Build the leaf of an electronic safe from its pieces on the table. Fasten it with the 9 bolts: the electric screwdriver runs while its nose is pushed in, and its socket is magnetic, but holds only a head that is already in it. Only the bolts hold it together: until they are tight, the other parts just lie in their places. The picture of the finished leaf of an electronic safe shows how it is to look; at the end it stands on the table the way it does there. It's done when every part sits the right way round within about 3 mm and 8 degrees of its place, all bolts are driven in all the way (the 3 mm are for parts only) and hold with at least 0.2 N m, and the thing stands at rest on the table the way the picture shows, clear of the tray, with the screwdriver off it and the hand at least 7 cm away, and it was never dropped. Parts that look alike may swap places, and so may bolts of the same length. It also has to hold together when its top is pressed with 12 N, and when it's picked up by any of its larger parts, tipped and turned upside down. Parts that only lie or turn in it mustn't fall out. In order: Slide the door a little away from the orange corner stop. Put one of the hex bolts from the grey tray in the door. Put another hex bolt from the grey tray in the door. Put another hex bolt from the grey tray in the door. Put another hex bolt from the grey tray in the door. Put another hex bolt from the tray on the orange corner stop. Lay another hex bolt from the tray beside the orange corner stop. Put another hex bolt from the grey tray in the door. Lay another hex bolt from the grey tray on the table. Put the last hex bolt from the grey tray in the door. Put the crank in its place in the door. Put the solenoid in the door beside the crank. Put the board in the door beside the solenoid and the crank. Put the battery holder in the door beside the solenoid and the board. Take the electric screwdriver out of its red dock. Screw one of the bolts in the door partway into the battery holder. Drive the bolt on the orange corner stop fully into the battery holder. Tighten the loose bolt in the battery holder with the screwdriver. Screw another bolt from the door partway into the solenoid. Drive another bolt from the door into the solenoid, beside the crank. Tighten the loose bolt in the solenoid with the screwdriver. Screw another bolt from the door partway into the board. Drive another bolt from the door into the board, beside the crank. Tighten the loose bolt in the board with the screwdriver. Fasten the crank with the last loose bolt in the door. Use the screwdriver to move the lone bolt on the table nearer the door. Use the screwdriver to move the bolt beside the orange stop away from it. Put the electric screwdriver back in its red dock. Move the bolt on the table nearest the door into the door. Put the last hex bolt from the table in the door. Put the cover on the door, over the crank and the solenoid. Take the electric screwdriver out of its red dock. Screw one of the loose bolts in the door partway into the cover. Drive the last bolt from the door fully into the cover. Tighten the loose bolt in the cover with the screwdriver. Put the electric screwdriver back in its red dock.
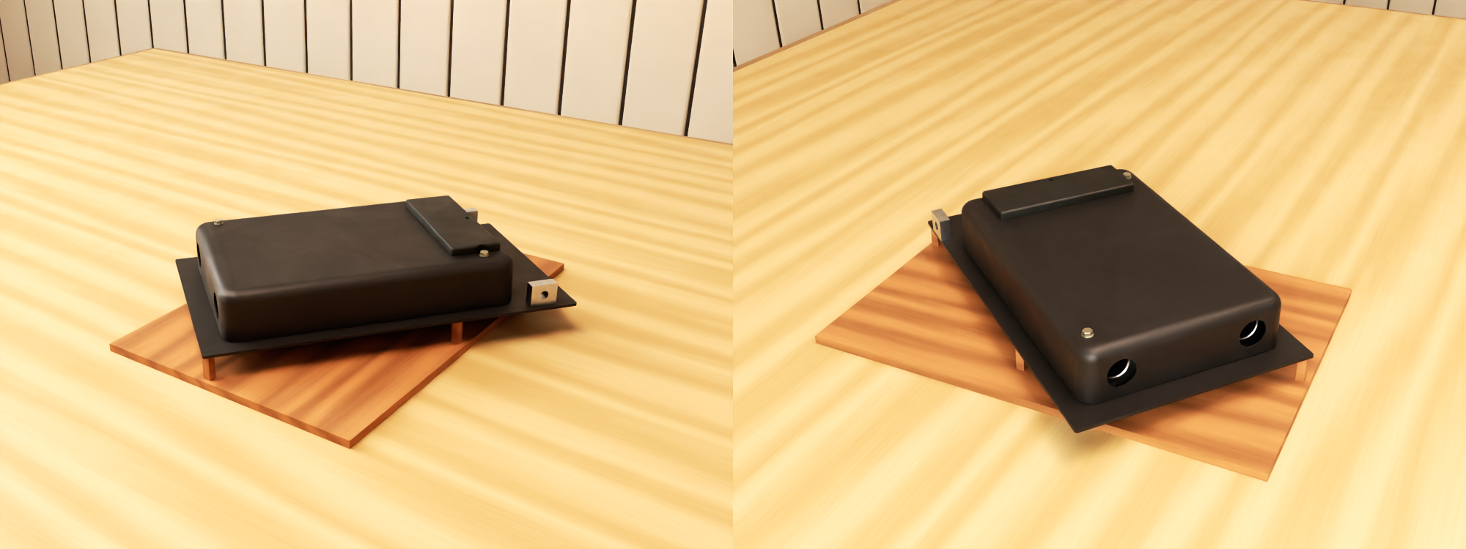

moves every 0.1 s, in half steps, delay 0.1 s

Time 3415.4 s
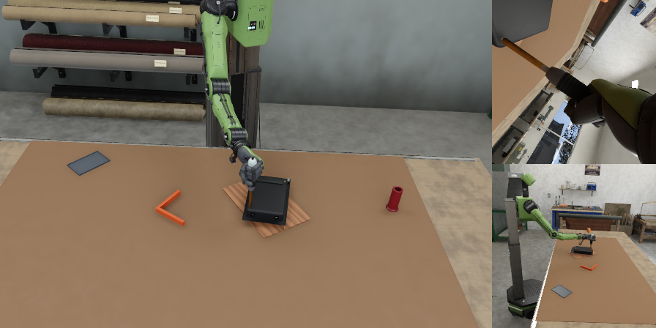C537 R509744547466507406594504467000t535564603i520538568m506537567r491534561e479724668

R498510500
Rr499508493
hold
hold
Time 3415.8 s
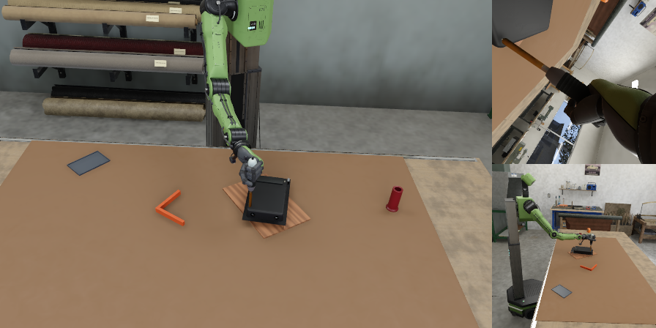C537 R509744547466507406594504467000t535564603i520538568m506537567r491534562e479724668

Rm499510491
hold
hold
hold
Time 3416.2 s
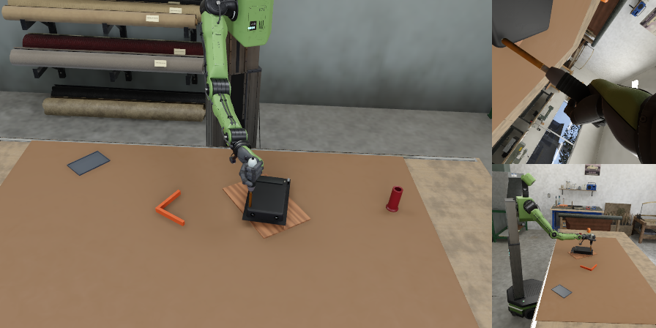C537 R509744547466507406594504467000t535564603i520538568m505537567r491534562e479724668

Ri502507490
hold
R500506498
R500504498i501507490
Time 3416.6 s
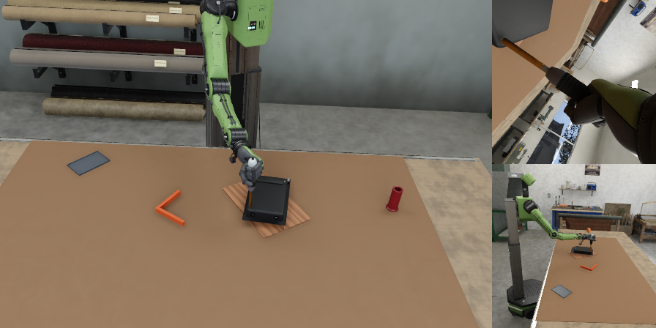C537 R509744547466507406594504467000t535564603i521538568m505537567r491534562e479723668

hold
R500506500m500510492
R500508502
hold
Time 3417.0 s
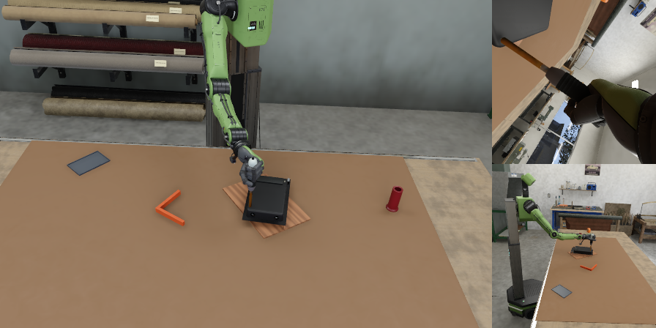C537 R509744547466507406594505467000t535564603i520538568m505537567r491534562e479723668

Rm501510491
R498510500
hold
R500510500
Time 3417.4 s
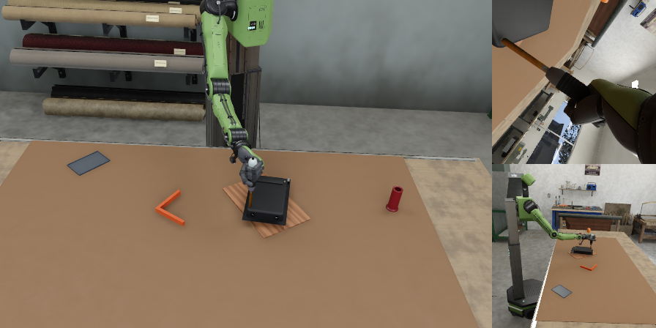C537 R509744547466506406594505467000t535564603i520538568m506537567r491534562e479723668

Ri500507490
R498510500
hold
Rm500510492
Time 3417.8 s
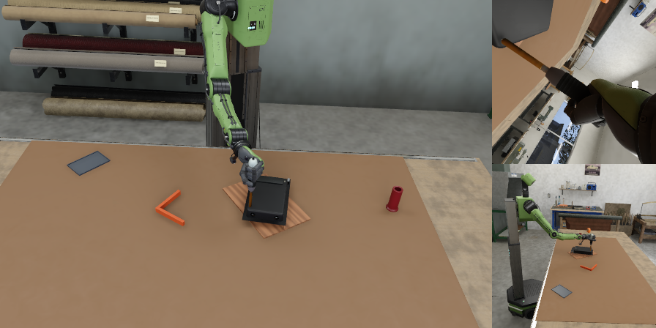C537 R509744547467506406594505467000t535564603i520538568m506537567r491534562e479723668

Ri501507490
R496510498
hold
Rm499510491
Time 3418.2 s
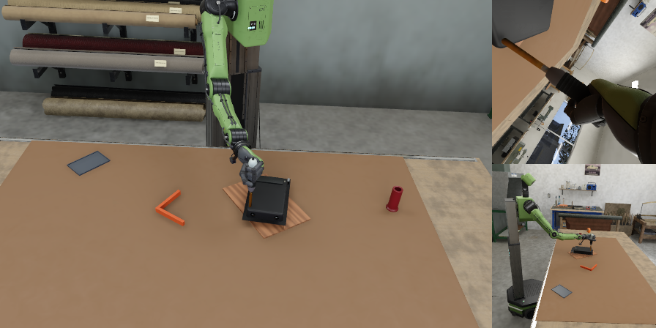C537 R509744547466506406594505467000t535564603i520538568m506537567r491534562e479723668

hold
R498510498
hold
hold
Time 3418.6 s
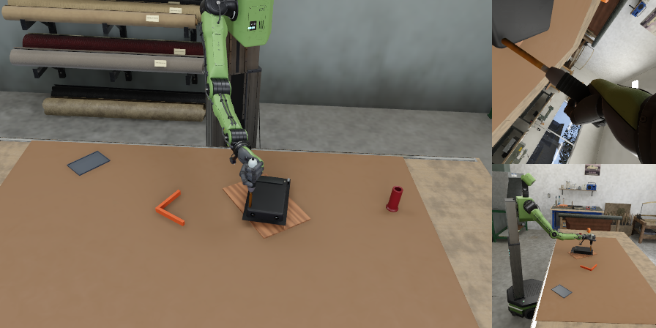C537 R509744547466507406594504467000t535564603i520538568m505537567r491534562e479723668

R496508498
hold
hold
Rm501510491r499507492
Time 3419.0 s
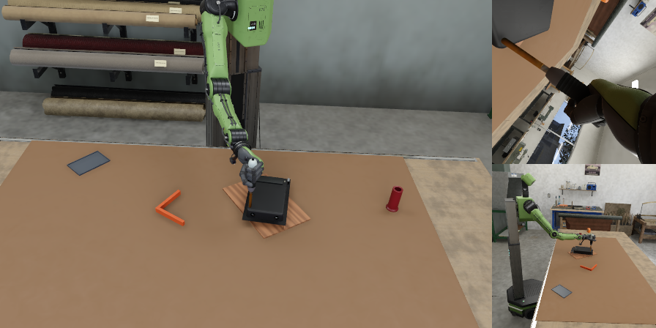C537 R509744547466507406594504467000t535564603i520538568m505537567r491534562e479723668

hold
hold
hold
hold
Rm500510492
hold
Rr500508493
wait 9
Rm499510492
hold
hold
hold
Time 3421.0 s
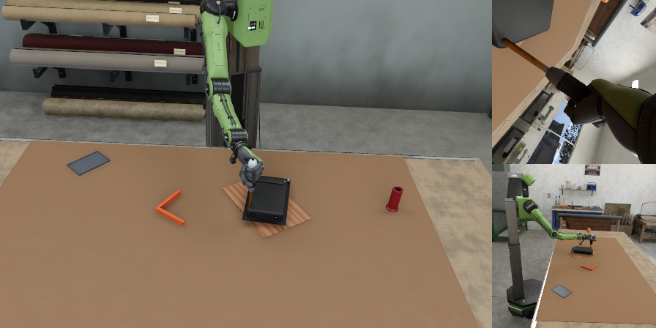C537 R509745547466507406594504467000t535564603i520538568m505537567r491534561e479723668

hold
Ri502507490
R498504500
R500498502m500510491
R500496502
R502494502
R502492502i501507491m500510492
